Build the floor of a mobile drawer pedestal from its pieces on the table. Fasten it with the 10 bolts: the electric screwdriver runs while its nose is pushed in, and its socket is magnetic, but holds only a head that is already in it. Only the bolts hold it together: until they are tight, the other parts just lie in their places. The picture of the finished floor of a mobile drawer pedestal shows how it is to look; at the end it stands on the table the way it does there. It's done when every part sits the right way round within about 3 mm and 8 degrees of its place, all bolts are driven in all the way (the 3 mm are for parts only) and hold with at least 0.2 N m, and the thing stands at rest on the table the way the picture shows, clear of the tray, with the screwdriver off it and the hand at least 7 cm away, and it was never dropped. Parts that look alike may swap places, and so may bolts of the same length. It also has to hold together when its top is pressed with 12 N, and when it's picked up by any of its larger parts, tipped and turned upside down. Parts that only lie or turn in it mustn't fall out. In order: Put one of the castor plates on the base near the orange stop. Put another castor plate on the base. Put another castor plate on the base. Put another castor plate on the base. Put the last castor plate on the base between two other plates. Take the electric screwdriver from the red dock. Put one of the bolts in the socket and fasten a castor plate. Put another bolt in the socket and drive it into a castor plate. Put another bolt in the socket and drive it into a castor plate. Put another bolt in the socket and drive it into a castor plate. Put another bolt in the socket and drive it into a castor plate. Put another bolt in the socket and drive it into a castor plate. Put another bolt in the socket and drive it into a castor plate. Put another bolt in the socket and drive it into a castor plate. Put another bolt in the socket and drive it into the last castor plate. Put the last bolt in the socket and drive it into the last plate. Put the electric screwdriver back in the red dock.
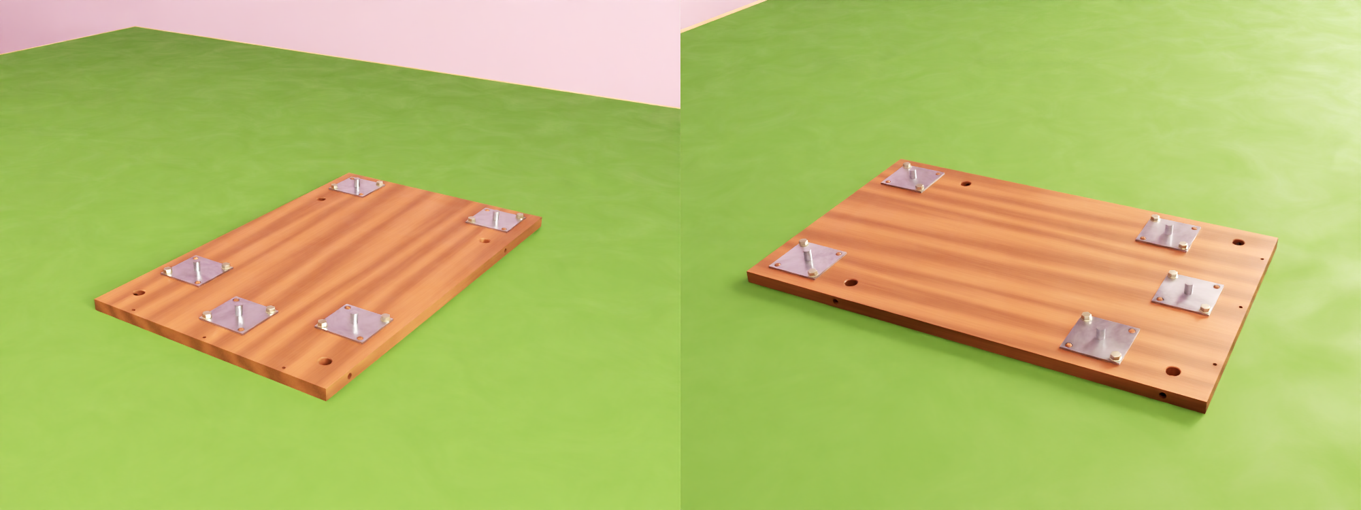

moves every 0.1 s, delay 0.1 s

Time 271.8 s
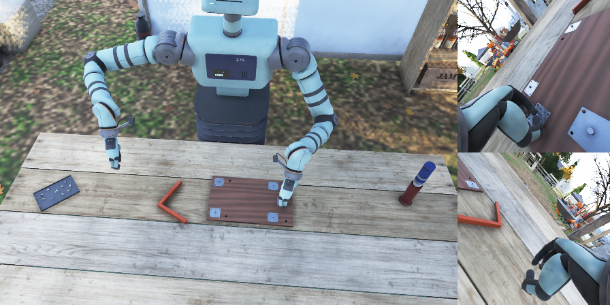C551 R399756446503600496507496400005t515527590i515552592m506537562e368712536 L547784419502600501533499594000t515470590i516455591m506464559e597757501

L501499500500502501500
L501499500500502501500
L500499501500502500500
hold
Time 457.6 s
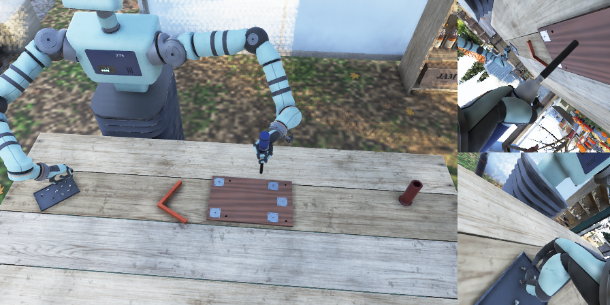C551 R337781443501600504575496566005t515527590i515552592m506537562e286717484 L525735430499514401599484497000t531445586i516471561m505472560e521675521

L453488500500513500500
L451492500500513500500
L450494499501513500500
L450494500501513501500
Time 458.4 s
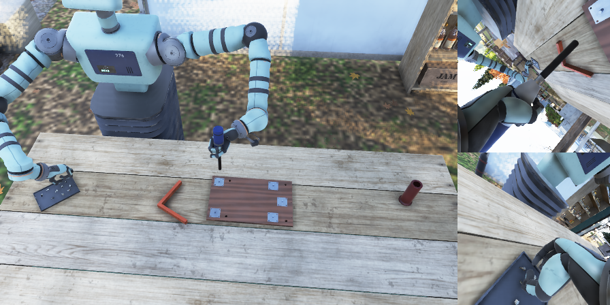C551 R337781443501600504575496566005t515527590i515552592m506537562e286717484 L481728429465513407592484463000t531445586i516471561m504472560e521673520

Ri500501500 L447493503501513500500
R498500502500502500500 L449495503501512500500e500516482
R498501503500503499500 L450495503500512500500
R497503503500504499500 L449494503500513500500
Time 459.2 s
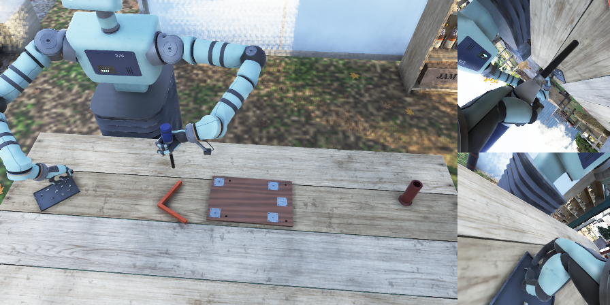C551 R336784444502600504580496560006t515527590i515553592m506537562e284719486 L436724431433513427572485432000t531445586i516471561m504472560e519686504

R499503502 L450494503501512500500
R499503501 L452494503501511499500
R500502501 L456492504500508499500
R500501502 L466494503500505500500
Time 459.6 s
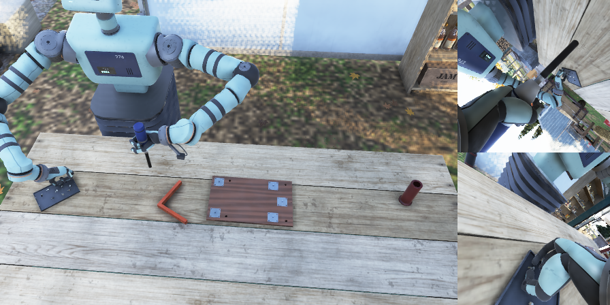C551 R336786444502600504580496560006t515527590i515553592m506537562e284720487 L414722433422513439559485421000t531445586i516471561m504472560e512692490

R500500502 L477496502
L489497501m500490487
R500500501
L500498501
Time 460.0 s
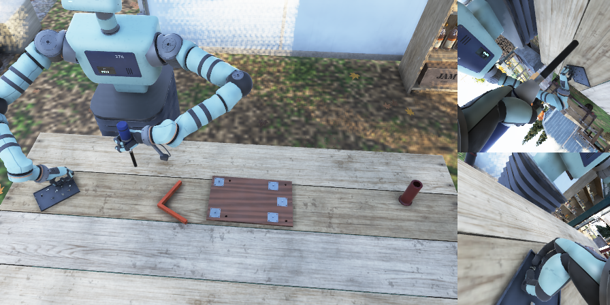C551 R336786444502600504580496559005t515527590i515552591m506537562e284721487 L403721433419513443555485418000t531445586i516471561m504472560e507694483

hold
L500498501500500499500
Rt500505500i500496500
hold
Ri501496500
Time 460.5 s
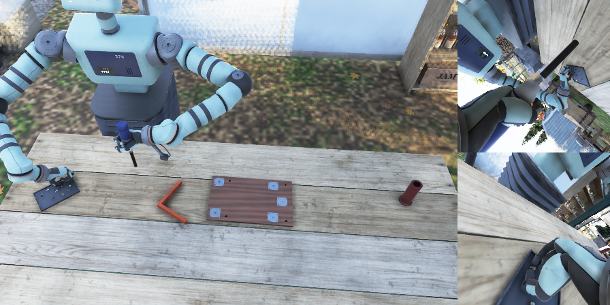C551 R336786444502600504580496560002t515529590i515551591m506537562e284721487 L403721433419513443555485418000t531445586i516471561m504472560e507694483

Rt500503500i501496500
Ri500496501
Rt500502500i500496501 Lm501491486
Rt500503500i500496500
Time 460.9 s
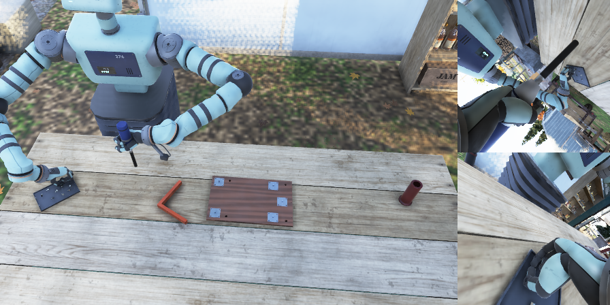C551 R336786444502600504580496560000t515532590i516546591m506537562e284721487 L403721433419513443555485418000t531445586i516471561m504472560e507694483

Rt500504500
Rt500499500i500499500
Rt500500499i500499499m500500499 Lm500491486
Rm500500498
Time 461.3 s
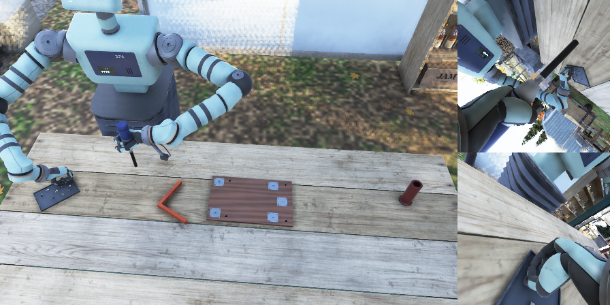C551 R336786444502600504580496560000t515533591i516544592m506537562e284721487 L403721433419513443555485418000t531445586i516471561m505472560e507694483

Rt500501499
Rm500500498
hold
hold
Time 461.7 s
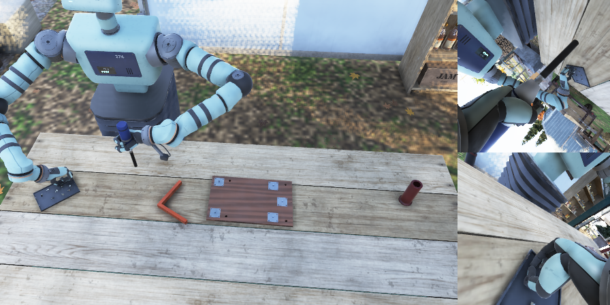C551 R336786444502600504580496560000t515533590i516544591m506537559e284721487 L403721433419513443555485418000t531445586i516471561m504472560e507694483

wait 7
Lm499491486
hold
hold
Lm500491486
hold
hold
hold
hold
hold
Rt500502500i500498500m500500499
R500498502499500499500t500502499m500500498
R500496502497500498500 Lm501491486
R499494502495500497500i500498499m500500498 Li502493480
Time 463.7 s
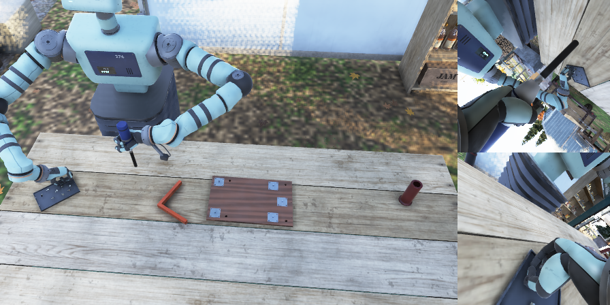C551 R336786445503600504580496560000t515533590i516544591m506537558e284721487 L403721433419513443555485418000t531445586i516471561m504472560e507694483

R499493502493500495500
R500492502491500493500t501503499
R500490502490500492500
R500489503488500490500
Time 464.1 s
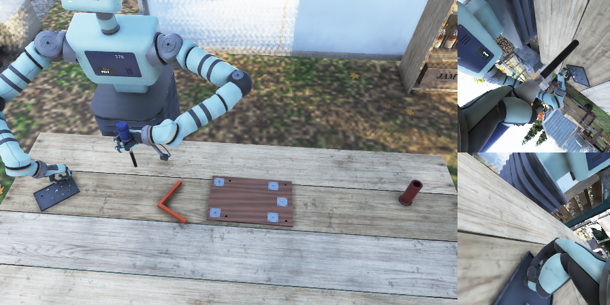C551 R336784444510599493580496560000t515533590i516544592m506537557e279721491 L403721433419513443555485418000t531445586i517471561m505472560e507694483

R501488504487501490500 Lm500491486
R503486503488503491500
R508485502490505492500 Li501493480
R513486502492508494500
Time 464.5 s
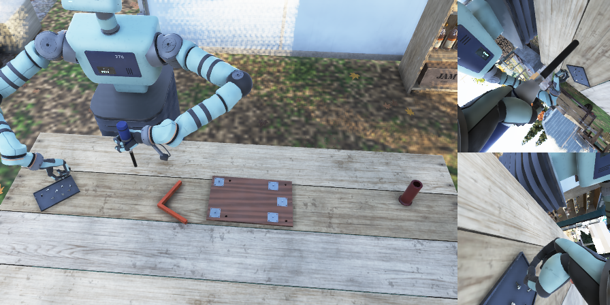C551 R337779444523594474581497559000t515533590i516544592m506537556e272722500 L403721433419513443555485418000t531445586i517471561m505472560e507694483

R517487501494510496500t500502499
R521488500496512498500 L500498501
R523488500498513498500i501497499
R524489500499513499500
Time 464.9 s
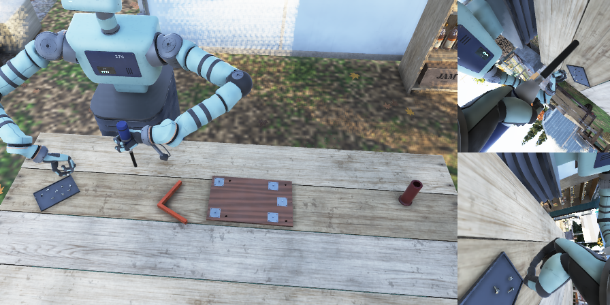C551 R345774444523590462589497546000t515533590i516544592m506537556e271722503 L403721433419513443555485418000t531445586i516471561m505472560e507694483

R524491500498512499500
R523493500497512499500
R521495501496511499500
R519496501495510499500
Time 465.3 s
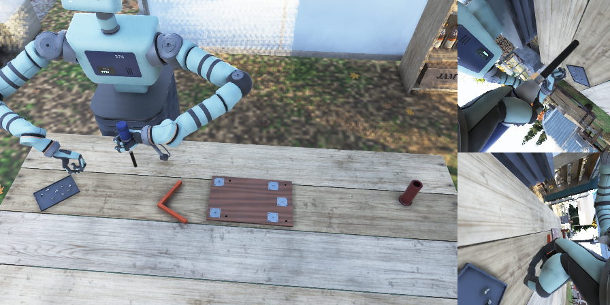C551 R355770444516588456596497528000t515533590i517543592m506537556e273723500 L403721433419513443555485418000t531445586i516471561m505472560e507694483

R518497501494509499500
R518497501492509499500
R518497501491509499500i500498498
R518496501490508498500
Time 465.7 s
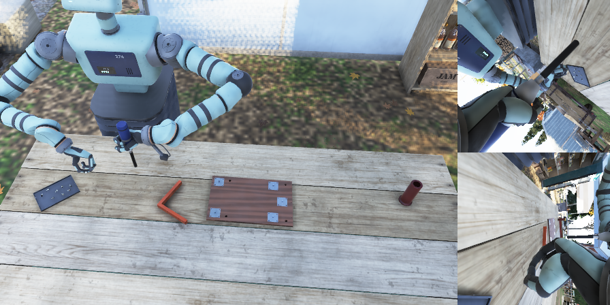C551 R364769444509583444599497513000t515533590i517543592m506537556e279732499 L403721433419513443555485418000t531445586i516471561m505472560e507694483

R520496501489508499500t500503498i500497498
R522497501487507500500t500503499
R524497501486506500500
R526496500485505500500 Lm499491486
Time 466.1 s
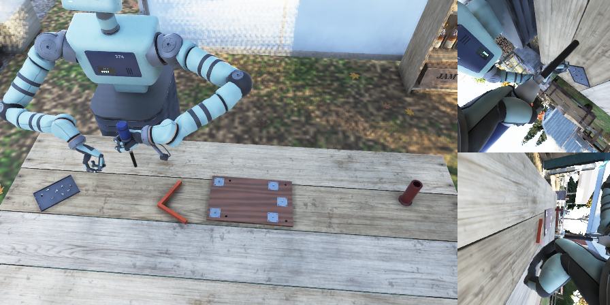C551 R372768443504573432600497503000t515534590i516543592m506537556e286742501 L403721433419513443555485418000t531445586i516471561m505472560e507694483

R528495500484503500500
R529495501483501500500
R529496500482501501500 Lt497491494m500491486
R529497500482500501500
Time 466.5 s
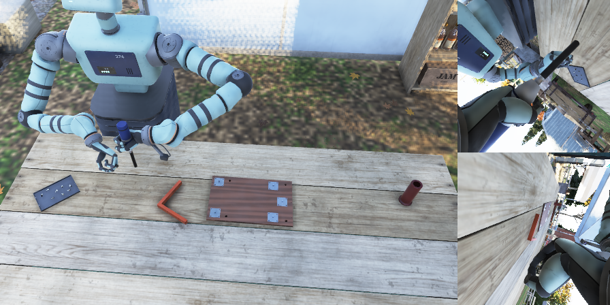C551 R385766441500556417600497498000t515534590i516543591m506537556e300754505 L403721433419513443555485418000t531445586i516471561m504472560e507694483

R530498500484499501500
R531497501485500501500
R529496501486500501500 Lm501491486
R526495500489499501500
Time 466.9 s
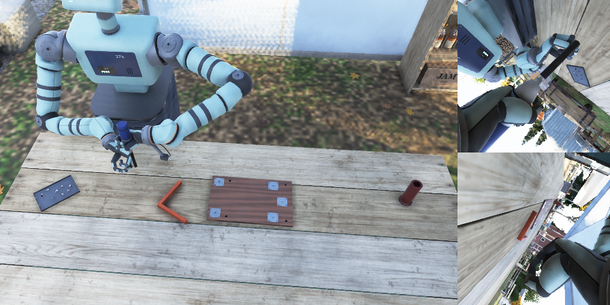C551 R398764440499534406600498498000t515534590i516543591m506537556e313761508 L403721433419513443555485418000t530445586i516471561m504472560e507694483

R522494500492499501500
R519493501494500500500
R515493501496500500500
R510493501
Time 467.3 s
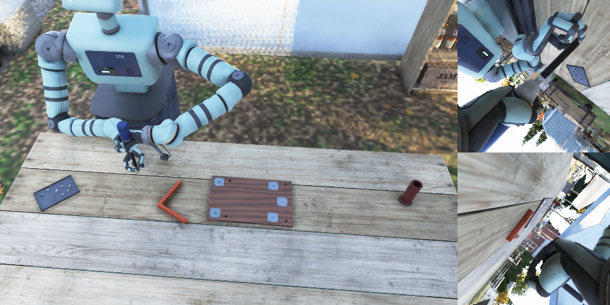C551 R409762439499521402600499498000t515534590i516543591m506537556e323763508 L403721433419513443555485418000t530445586i516471561m505472560e507694483

R505493501 Li502493480
R501495501
R500496501
hold
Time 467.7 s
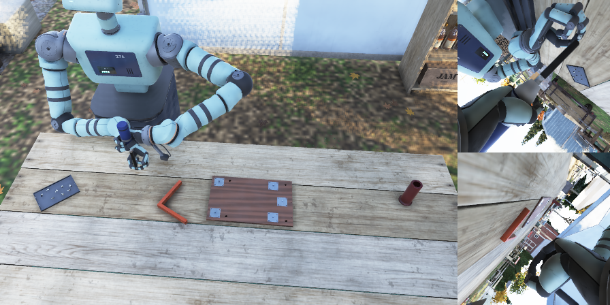C551 R412760439499520402600499499000t515534590i516543591m506537556e326763507 L403721433419513443555485418000t530445586i516471561m505472560e507694483

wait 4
Lt498491494
Ri500499499
Rm499500501
Rt501501499
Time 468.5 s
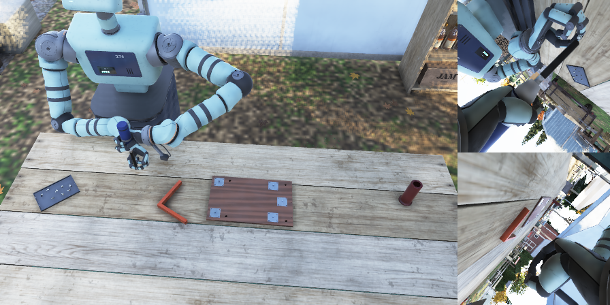C551 R412759439499520402600499499000t515534590i516543591m506537556e326763507 L403721433419513443555485418000t531445585i517471561m505472560e507694483

hold
Rm500500501
Ri500499500
hold
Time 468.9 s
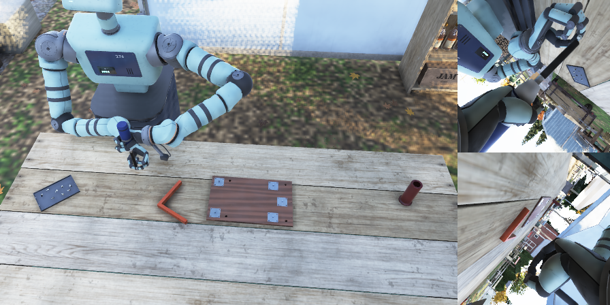C551 R412759439499520402600499499000t515534590i516543591m505536557e326763507 L403721433419513443555485418000t531445585i517471561m505472560e507694483

Li501493480m500491486
Rt499501500
hold
Rm500500501
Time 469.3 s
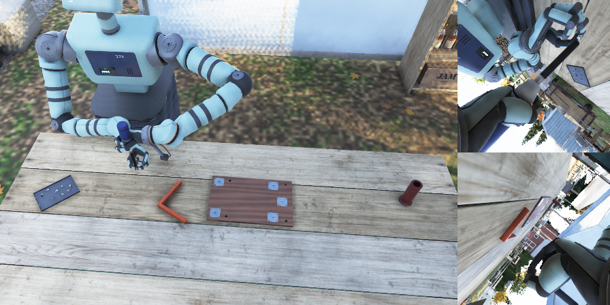C551 R412759439499520402600499499000t515534590i516543591m505536558e326763507 L403721433419513443555485418000t531445585i516471561m505472560e507694483

hold
hold
hold
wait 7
Rt501501499
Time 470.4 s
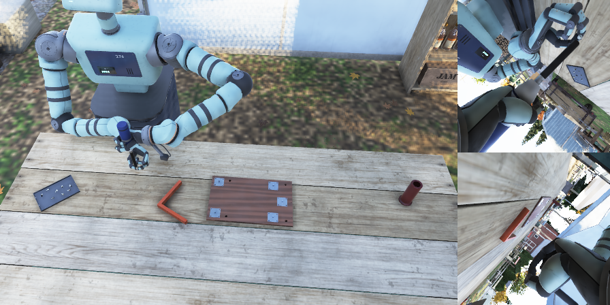C551 R412759439499520402600499499000t514534590i516543591m505536558e326763507 L403721433419513443555485418000t531445585i516471561m505472560e507694483

Lm500491487
Rt500501499
hold
hold
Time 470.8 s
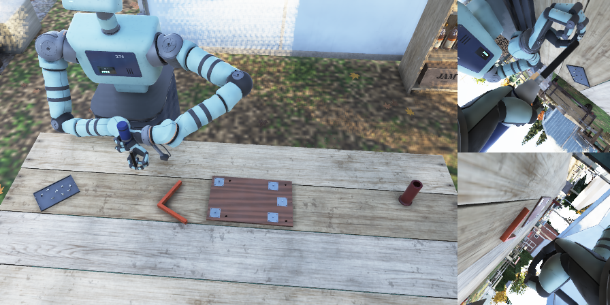C551 R412759439499520402600499499000t515534590i516543591m505536558e326763507 L403721433419513443555485418000t531445585i516471561m505472560e507694483

hold
hold
Li502493480
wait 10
Li501493480
hold
hold
hold
hold
hold
hold
hold
Lt498491494
R499498501499499500500 L499498502500502499500
R499498501499498500500 L498498502500504499500
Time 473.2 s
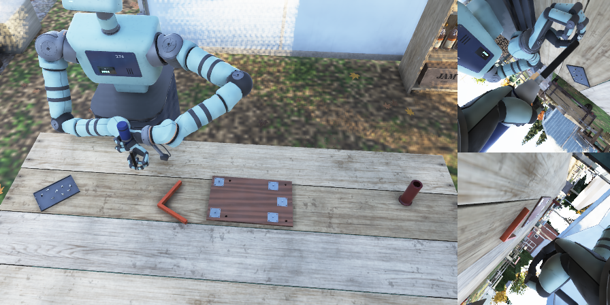C551 R412759439499520402600499499000t515534590i516543591m505536558e326763507 L403721433419513443555485418000t531445585i516471561m505472560e507694483

R499499500500497500500 L497498503501506500500
R499499500500496500500 L497498504501508500500
R499499500500495499500 L497498505500509499500
R499498500500495499500 L498498504500509499500
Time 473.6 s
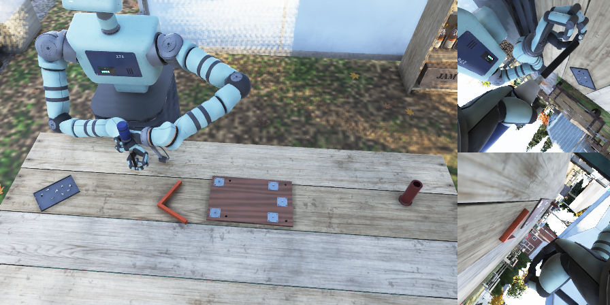C551 R412759438503519402600499503000t515534590i516543591m505536558e324762505 L402721434414513450548485413000t531445585i516471561m505472560e505694481

R499498501500497500500 L498498503500507499500
R499498501500498500500 L499498502500504499500
L499497502500502500500
Rt501501499
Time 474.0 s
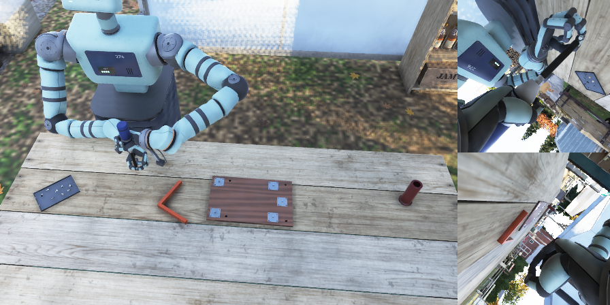C551 R412759438509519402600499509000t515534590i516543591m505536558e321760503 L402721435410514459539485409000t531445585i516471561m505472560e503695479

L499498502i502493480
hold
hold
Rt500502500
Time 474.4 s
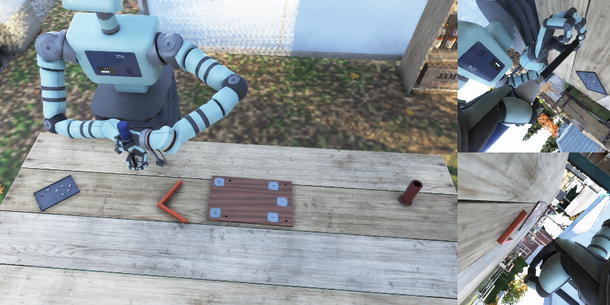C551 R412759438509519402600499509000t515534590i516543591m505536558e321760503 L402721436409513460538485409000t531445585i517471561m505472560e503695478

hold
hold
hold
hold
